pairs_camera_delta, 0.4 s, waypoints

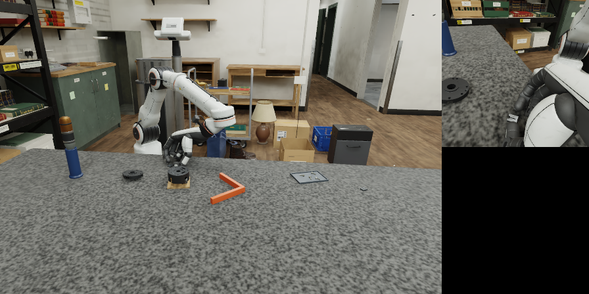R -200 74 1134, -40 92 0, -71 -31 64, 12, tips 24 43 155, 25 90 157, 9 62 106, -14 57 93, -31 56 85. Base. Camera 487, 1 -93 -36

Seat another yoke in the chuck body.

position x=+0 y=+4 z=+1 grip=+1 thumb thumb_x=+0 thumb_y=+0 thumb_z=+0 index index_x=+0 index_y=-1 index_z=+0 middle middle_x=+0 middle_y=+0 middle_z=+0 ring ring_x=+0 ring_y=+0 ring_z=+0 little little_x=+0 little_y=+0 little_z=-2 | base forward=+0 left=+0 turn_left=+0.0
